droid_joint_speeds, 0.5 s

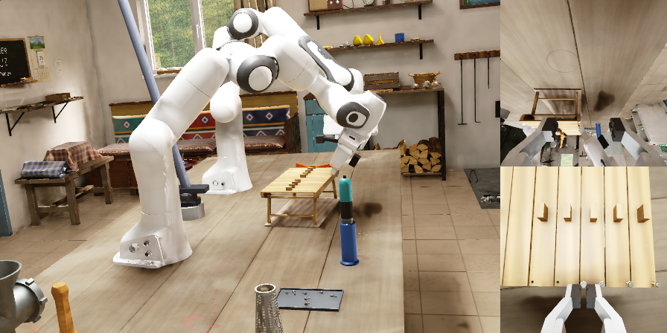R joints 17 44 27 89 5 73 -135, 498 84 129, -54 6 -84, 11 99 0, 6. L joints -9 6 6 138 35 45 -126, 531 337 164, -5 -42 -91, 99 -11 0, 60. Camera 720 -1784 579, -26 94 -22, 97 24 -9

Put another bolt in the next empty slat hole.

[0.00, 0.01, 0.00, 0.00, 0.00, -0.01, 0.00, 1.00, 0.00, 0.00, 0.00, 0.00, 0.00, 0.00, 0.00, 0.25]
